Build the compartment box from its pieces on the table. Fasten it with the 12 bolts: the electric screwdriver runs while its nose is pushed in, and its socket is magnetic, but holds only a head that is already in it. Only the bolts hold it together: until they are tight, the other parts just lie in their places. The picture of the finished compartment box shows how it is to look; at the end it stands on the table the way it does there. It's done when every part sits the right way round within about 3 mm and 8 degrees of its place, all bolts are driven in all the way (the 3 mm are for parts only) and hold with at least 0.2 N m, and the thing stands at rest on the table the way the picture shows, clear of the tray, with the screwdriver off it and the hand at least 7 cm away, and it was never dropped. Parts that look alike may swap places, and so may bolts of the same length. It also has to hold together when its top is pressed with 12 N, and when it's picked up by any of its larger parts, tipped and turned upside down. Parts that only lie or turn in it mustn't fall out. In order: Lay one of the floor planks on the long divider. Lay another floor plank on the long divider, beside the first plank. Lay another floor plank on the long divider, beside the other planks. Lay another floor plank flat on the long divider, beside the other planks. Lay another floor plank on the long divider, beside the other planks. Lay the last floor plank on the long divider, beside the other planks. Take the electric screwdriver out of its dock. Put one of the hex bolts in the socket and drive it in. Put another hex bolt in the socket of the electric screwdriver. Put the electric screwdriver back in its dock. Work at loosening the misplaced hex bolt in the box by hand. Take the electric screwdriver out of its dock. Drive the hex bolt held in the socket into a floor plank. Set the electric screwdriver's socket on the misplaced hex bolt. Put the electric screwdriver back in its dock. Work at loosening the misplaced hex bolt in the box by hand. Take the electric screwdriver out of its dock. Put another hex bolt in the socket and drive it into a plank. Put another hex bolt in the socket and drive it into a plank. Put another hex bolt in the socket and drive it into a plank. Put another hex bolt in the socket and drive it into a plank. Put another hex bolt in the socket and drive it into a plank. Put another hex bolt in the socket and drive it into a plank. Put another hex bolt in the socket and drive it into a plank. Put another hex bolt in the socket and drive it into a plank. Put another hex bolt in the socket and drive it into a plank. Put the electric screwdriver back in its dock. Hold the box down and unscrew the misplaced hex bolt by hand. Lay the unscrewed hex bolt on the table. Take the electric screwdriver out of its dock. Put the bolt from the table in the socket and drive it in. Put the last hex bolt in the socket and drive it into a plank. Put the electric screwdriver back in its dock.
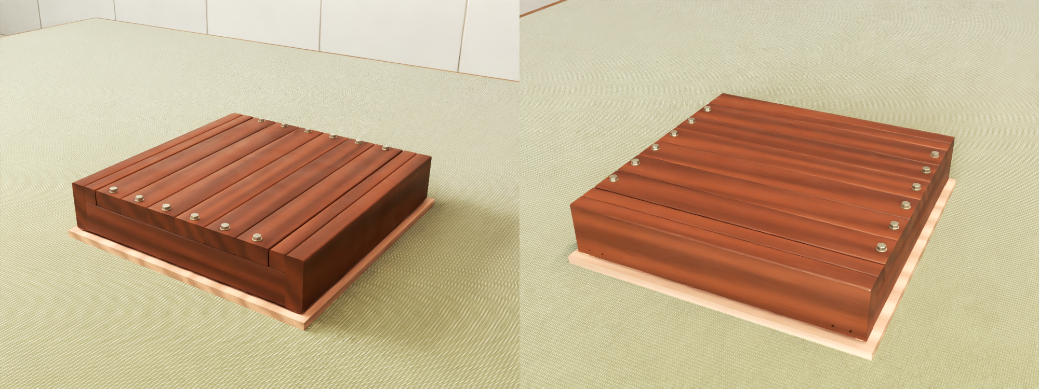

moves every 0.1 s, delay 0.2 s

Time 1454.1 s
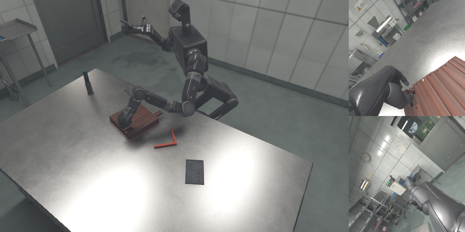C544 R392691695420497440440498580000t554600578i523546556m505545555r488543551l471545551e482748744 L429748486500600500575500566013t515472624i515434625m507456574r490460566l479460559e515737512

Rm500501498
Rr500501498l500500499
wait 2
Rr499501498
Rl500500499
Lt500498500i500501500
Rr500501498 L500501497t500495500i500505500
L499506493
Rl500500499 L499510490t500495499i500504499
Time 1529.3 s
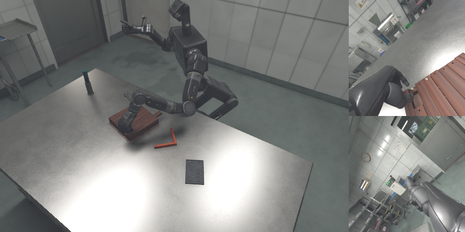C544 R392691694420497440440498580000t554600578i523546556m505544553r488542546l471543547e482748744 L430750480500600500573500568012t515472625i515435625m506456574r490459566l478461559e516737512

L501496503
hold
hold
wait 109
L500492500
L500483501
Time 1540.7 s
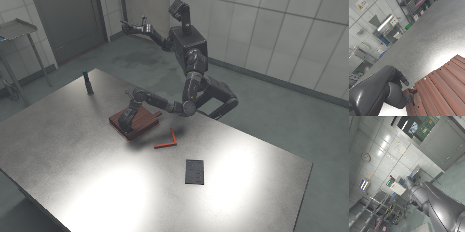C544 R392691695420497440440498580000t554600578i523546556m505544553r488542546l471543547e482748744 L430748482500600500574500567013t515473625i515434625m506456574r490459566l478461559e516737512

L500474501
L500470501
L500472501
L501477501
L501485500
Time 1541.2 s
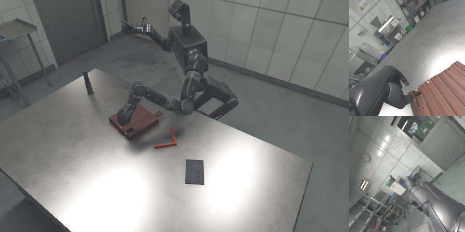C544 R392691695420497440440498580000t554600578i523546556m505544553r488542546l471543547e482748744 L430739483500600500574500567013t515473625i515434625m506456574r490459566l478461559e513733511

hold
hold
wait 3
Lt500503500i500495501m500501502
Lt500513502i501484503m500501516
Lt500527502i504471502m499484538
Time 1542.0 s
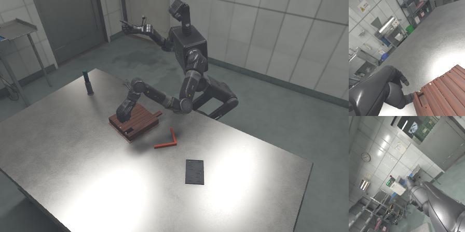C544 R392692694420497440440498580000t554600578i523546556m505544553r488542546l471543547e482748744 L430733483500600500574500568013t515473625i515434625m506456574r490459566l478461559e511730510

Lt501529500i505471499m499451546
Lt501525496i506478496m501441531
Li505489497m502457510
Lt500508498m501480500
hold
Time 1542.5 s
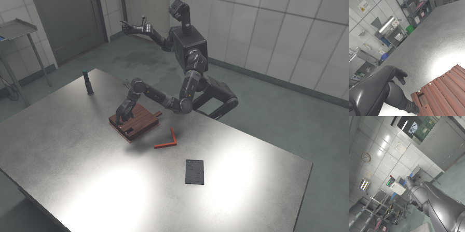C544 R392692695420497440440498580000t554600578i523546556m505544553r488542546l471543547e482748744 L430733483500600500574500567073t515501626i520402627m505425623r490459566l478461559e511730510

hold
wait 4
L501498501
L502494507499503501500
L503489514499506503500
L504486517499507503500
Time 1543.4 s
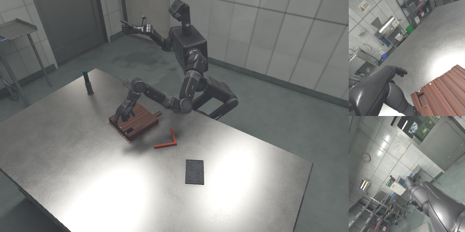C544 R392691694420497440440498580000t554600578i523546556m505544553r488542546l471543547e482748744 L430733483500600500574500567096t515512623i524395624m506394626r490459566l478461559e511730510

L503487516499506503500
L502491511499504502500
hold
hold
hold
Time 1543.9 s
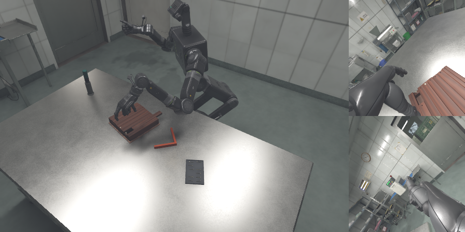C544 R392691695420497440440498580000t554600578i523546556m505544553r488542546l471543547e482748744 L431727490496600498580505560096t515512623i524395624m506394626r490459566l478461559e512731510

hold
hold
B500495504
B500489510
B501481517
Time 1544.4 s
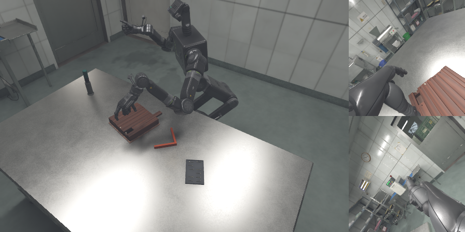C544 R392691694420497440440498580000t554600578i523546556m505544553r488542546l471543547e482748744 L431727490496600498580505560096t515512623i524395624m506394626r490459566l478461559e512731509

B501474522
B502467528
B502461534
B503455540
B503451544
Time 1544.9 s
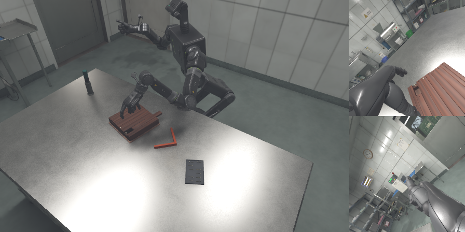C544 R383691695425497434434498575000t554600578i523546556m505544553r488542546l471543547e471748751 L439727494496600498575505566096t515512623i524395624m506394626r490459566l478461559e517731519

B504446548
B505440552
B505435556
B505434559
B506431561
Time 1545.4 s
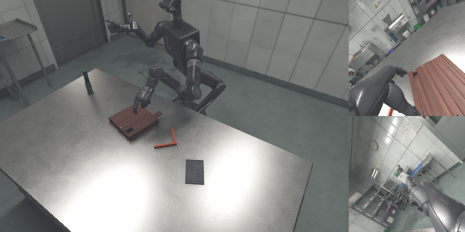C544 R364691694438497422422498562000t554600578i523546556m505544553r488542546l471543547e442748764 L454727506496600497562505578096t515512623i524395624m506394626r490459566l478461559e526731543

B506429562
B506427564
B506428564
B506428564
B506427564
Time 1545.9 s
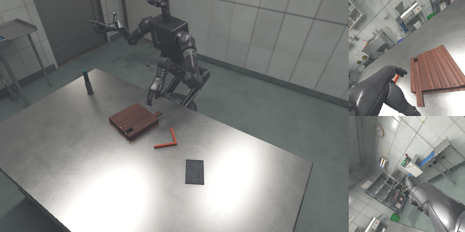C544 R339691689458497409409498542000t554600578i523546556m505544553r488542546l471543547e399748775 L470727527497600496542505590096t515512623i524395624m506394626r490459566l478461559e532731579

B506430562
B506432559
B506435557
B505439554
B504443550
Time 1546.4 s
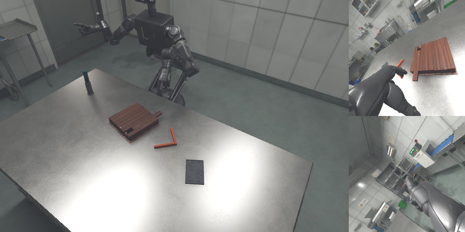C544 R316691678480497402402498520000t554600578i523546556m505544553r488542546l471543547e355748775 L481727550498600495521505598096t515512623i524395624m506394626r490459566l478461559e530731615

B503448546
B503453542
B503459536
B502465531
B501472525
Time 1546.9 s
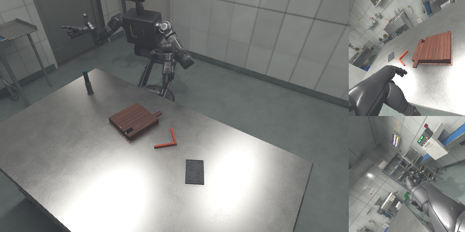C544 R301692666497497400400498503000t554600578i523546556m505544553r488542546l471543547e321748767 L485727568499600495503505600096t515512623i524395624m506394626r490459566l478461559e522731642

B501478519
B501485512
B500493506
hold
hold
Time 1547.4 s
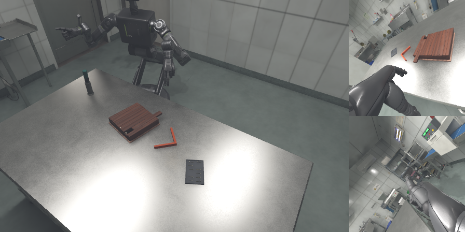C544 R294692660504497400400498496000t554600578i523546556m505544553r488542546l471543547e305748762 L486727576499600495496505600096t515512623i524395624m506394626r490459566l478461559e516731654

hold
hold
hold
hold
hold
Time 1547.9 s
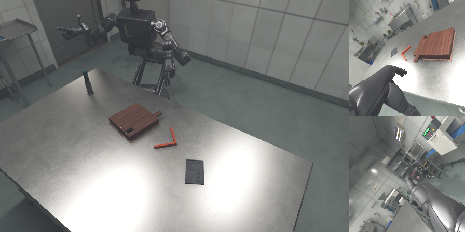C544 R295691659505497400400498495000t554600578i523546556m505544553r488542546l471543547e305748762 L487727576499600495496505600096t515512623i524395624m506394626r490459566l478461559e516731655

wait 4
L496500498500498501500t500490501i500508501m500506499
L488502492499494502500t500484501i500514501m500511499
L480506485499489503500t500485501i500513501m500512500
L474509480499486504500t500488500i500511500m500513500
L471510478499485505500t500487500i500511500m500513500
L468509477498483506500t500487500i500510500m500512500
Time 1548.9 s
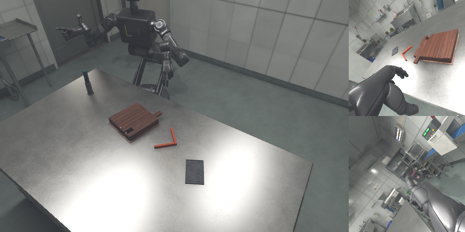C544 R295691659505497400400498495000t554600578i523546556m505544553r488542546l471543547e305748762 L482729573497600494488505599077t515498624i524408626m506404625r490459566l478461559e512732652

L468509477498483506500t500488500i500511500m500512500
L467511476498482506500i500510500m500512500
L468511476499482506500t500495499i500504499m500503499r500500499
L468511476498483506500t501484496i499509498m500507498r500500497l501500498
L471509478498484505500t502474493i499513497m500512497
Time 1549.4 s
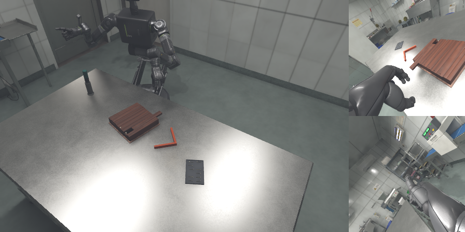C544 R295692659505497400400498496000t554600578i523546556m505544553r488542546l471543547e305748762 L466734561489599490458504591041t515480624i524425626m506424625r490459566l478461559e493733644

L475508481498486504500t502479494m500511498r500500497l501500497
L481506485499489503500t499513503i501495501m500497502r500500502l500500502
L486505490499492503500r500500502l500500502
L492502495499495502500i501492502
L496500499r500500501l500500501
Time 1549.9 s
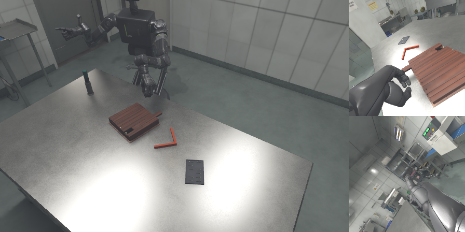C544 R295692659505497400400498495000t554600578i523546556m505544553r488542546l471543547e305748762 L451740549484598485436501577010t517460620i523436623m506435623r490460563l479461557e475729638

L500499500
hold
hold
hold
hold
hold
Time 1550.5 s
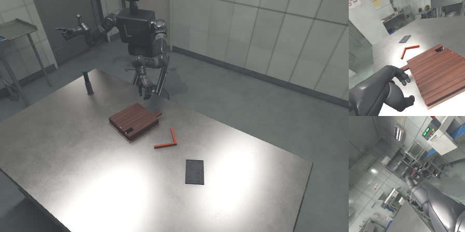C544 R295692659505497400400498495000t554600578i523546556m505544553r488542546l471543547e305748762 L449741548483597484432501574035t515478624i524428625m506429625r490460566l479461560e472728638

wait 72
L501500501
L501507500
L501516500
L501524500
L500527500
L500526500
L500523501
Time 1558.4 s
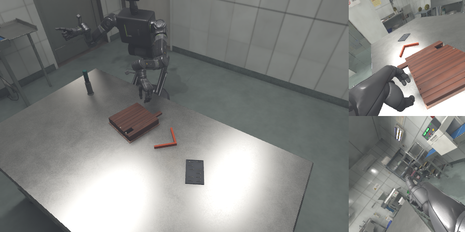C544 R295692659505497400400498495000t554600578i523546556m505544553r488542546l471543547e305748762 L449748548483597484432501574035t515478624i524428625m506429625r490460566l479461560e473730639

L501518501
L501513501
L500507499
L499503498
L499500498
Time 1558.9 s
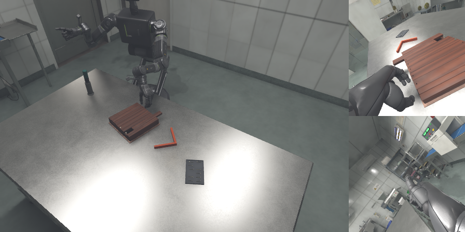C544 R295692659505497400400498495000t554600578i523546556m505544553r488542546l471543547e305748762 L449758548483597484432501574035t515478624i524428625m506429625r490460566l479461560e473735642

L498499498
L498498498
hold
L502498503
L503499507e508504503
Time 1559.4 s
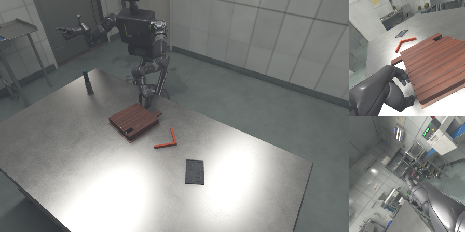C544 R295692659505497400400498495000t554600578i523546556m505544553r488542546l471543547e305748762 L448759546483597484432501574035t515478624i524428625m506429625r490460566l479461560e471734641

L500500511
L496499512
L492500511
L491499510
L492499506
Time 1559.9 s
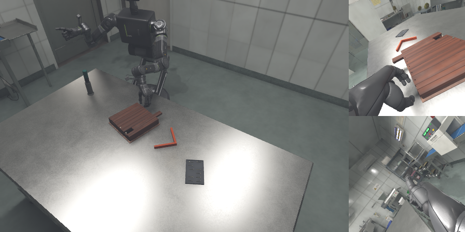C544 R295692659505497400400498495000t554600578i523546556m505544553r488542546l471543547e305748762 L447759550483597483432501574035t515478624i524428625m506428625r490460566l479461560e473737643

L495499502
L497499498
L498498497
hold
hold
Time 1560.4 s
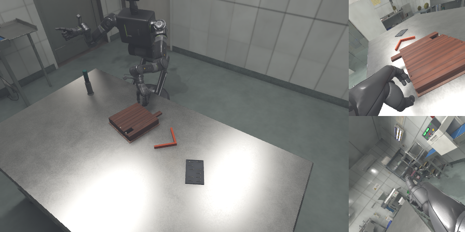C544 R295692659505497400400498495000t554600578i523546556m505544553r488542546l471543547e305748762 L443759551483597483432501574035t515478624i524428625m506428625r490460566l479461560e472738643

L503493503
L505485506
L505470506
L502458504
L501456501
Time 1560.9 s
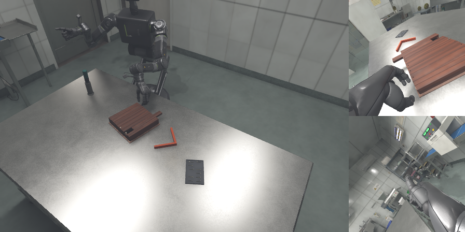C544 R295692659505497400400498495000t554600578i523546556m505544553r488542546l471543547e305748762 L444755552483597484432501574035t515478624i524428625m506428625r490460566l479461560e472737643

L501465500
L502479500
hold
L501498501
hold
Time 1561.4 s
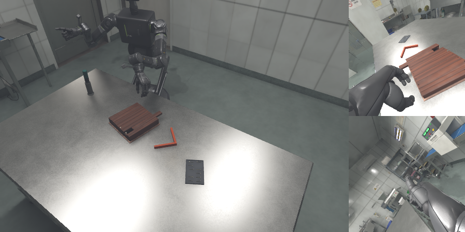C544 R295692659505497400400498495000t554600578i523546556m505544553r488542546l471543547e305748762 L444739553483597483432501574035t515478624i524428625m506428625r490460566l479461560e471730639

hold
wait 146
L501501501
L501508500
L501516500
L501522500
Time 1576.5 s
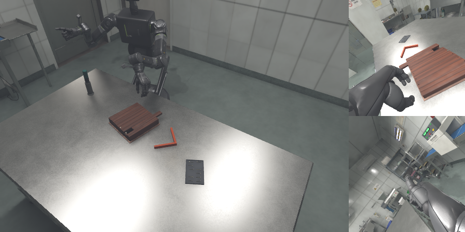C544 R295692659505497400400498495000t554600578i523546556m505544553r488542546l471543547e305748762 L444739553483597483432501574035t515478624i524428625m506428625r490460566l479461560e471730639

L501524500e505510505
L500525500
L500523500
L500520500
L501516499
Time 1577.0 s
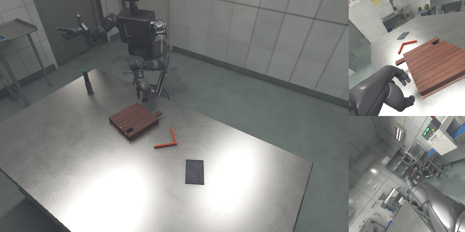C544 R295692659505497400400498495000t554600578i523546556m505544553r488542546l471543547e305748762 L444751552483597484432501574035t515478624i524428625m506428625r490460566l479461560e472734641

L501512499
L500508500
L499503499
L498500498
L498499498
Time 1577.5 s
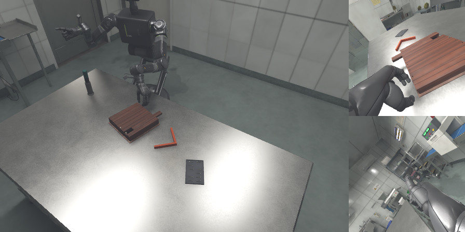C544 R295692659505497400400498495000t554600578i523546556m505544553r488542546l471543547e305748762 L444758552483597484432501574035t515478624i524428625m506428625r490460566l479461560e472737643

L498499498
hold
L499499499
hold
hold
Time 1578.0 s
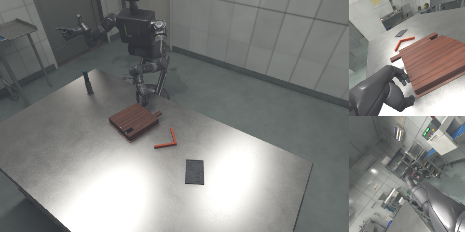C544 R295692659505497400400498495000t554600578i523546556m505544553r488542546l471543547e305748762 L443759551483597484432501574035t515478624i524428625m506428625r490460566l479461560e471737642

hold
hold
Li500499500
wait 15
Li501500500
hold
Li501499501
hold
hold
hold
hold
hold
hold
Li501499499
hold
hold
Li500499500
hold
hold
Li500499501
hold
hold
hold
hold
L502499501
L504499503
L506499503i501500500
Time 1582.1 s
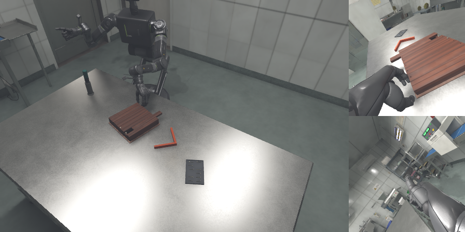C544 R295692659505497400400498495000t554600578i523546556m505544553r488542546l471543547e305748762 L443759550483597483432501574035t515478624i523428626m506428625r490460566l479461560e471736642

L508499501
L510499497
L511499493
L510499490
L508499491
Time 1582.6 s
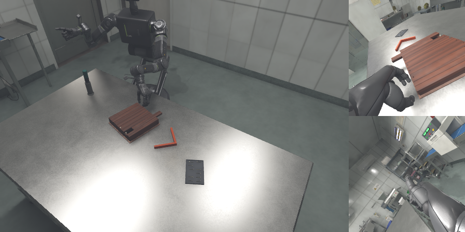C544 R295692659505497400400498495000t554600578i523546556m505544553r488542546l471543547e305748762 L445759551483597484433501574035t515478624i524428626m506428625r490460566l479461560e472737643

L506499494
L502499496
L499498497
L498499498
L499498498
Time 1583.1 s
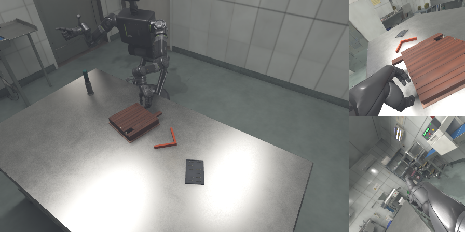C544 R295692659505497400400498495000t554600578i523546556m505544553r488542546l471543547e305748762 L449759546483597484432500574035t515478624i524428626m506428625r490460566l479461560e473735641

L499499499
hold
L500499500i499500499
hold
hold
hold
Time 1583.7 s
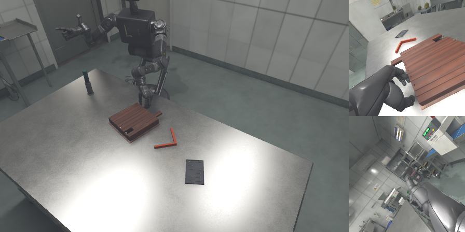C544 R295692659505497400400498495000t554600578i523546556m505544553r488542546l471543547e305748762 L448759545483597484432501574035t515478624i524428625m506428625r490460566l479461560e471733641

hold
Li500500501
hold
hold
Li501501500
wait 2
L501499501
L503499503
L505496506
L507487506
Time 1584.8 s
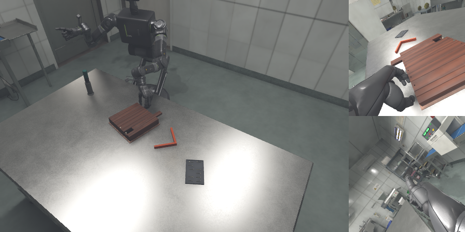C544 R295692659505497400400498495000t554600578i523546556m505544553r488542546l471543547e305748762 L448759546483597483432501574035t515478624i524429626m506428625r490460566l479461560e471733641

L506476505i500499500
L502463502
L499458500
L498463499
L499476500
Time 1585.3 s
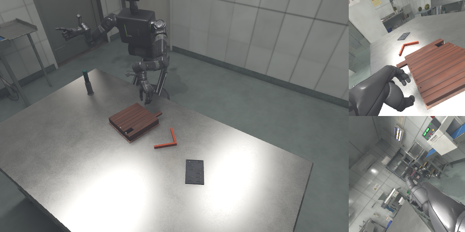C544 R295692659505497400400498495000t554600578i523546556m505544553r488542546l471543547e305748762 L450750547483597483432501574035t515478624i524428626m506428625r490460566l479461560e473732640

L500488501
L500495501
hold
hold
hold
hold
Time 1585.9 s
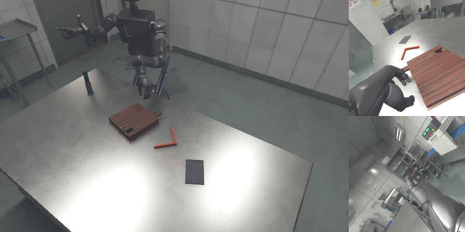C544 R295692659505497400400498495000t554600578i523546556m505544553r488542546l471543547e305748762 L449739547483597484432501574035t515478624i524428626m506428625r490460566l479461560e472727637

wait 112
Ri500501498m500501498r500501498
R504499496500497500500t502499500i500499504m500498505r500498506l500498505 L502494505499503499500
R509498489500492500500t506498501i499503526m500502530r501499528l501500523 L503487510498506498500e513503502
R514498482500488500500t508496502i500526546m500525552r500517550l499518539 L504482517498510498500
R518499476500486500500t508496502i500533538m500539546r499539550l497527535 L504480522497513497500
R522500471500486500500i501527519m500533525 L504480526497515497500
R525500466500486500500i500511505m500516507e488490479 L504479528496517496500
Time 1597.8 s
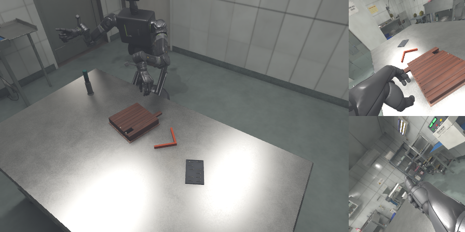C544 R299691654517497401401498483000t561597579i522557594m505554596r489547587l471549580e303746761 L450734552484597483440504580035t515478624i524428626m506428625r490460566l479461560e476728638

R528500463500487500500i500507503m500509503r500507501l499505501 L505480529496518496500
R529500462501489500500 L506481530496519496500
R531501461501490500500 L507481531496519496500
R532502460500491500500m500501500 L507481530496519496500
R533502459500491500500 L507481529496519496500
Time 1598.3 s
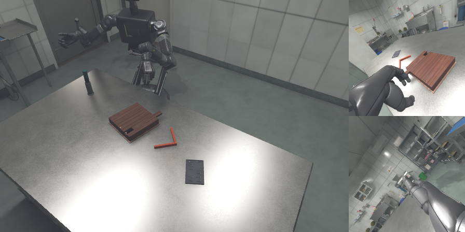C544 R313692636538498408408499462000t564596580i523580605m505584611r487578605l468568591e299743748 L451724566485597480468515594035t515478624i524428626m506428625r490460566l479461560e488733643

R534502458500490500500e510502456 L508481529496518496500
R533502458500490500500 L507480529496518496500
R532502459500490501500 L506479530496519496500
R531501460500491500500 L505479529496519496500
R531501459500491500500e513494462 L505480529496518496500
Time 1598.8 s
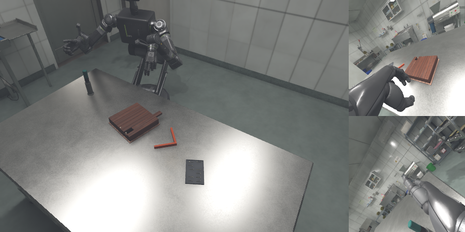C544 R331694614553498416415499447000t564596580i523581605m505584611r487578605l468569591e303745726 L454714581486596477502524597035t515478624i524428626m506428625r490460566l479461560e500734647

R532501458500491500500 L505480529496518496500
R532501457500491500500 L506481530496518496500e522489507
R530501460501491500500 L505482528496517496500e527484508
R526501466501492500500 L504484524497515497500
R519501476500495500500 L502487518498511498500
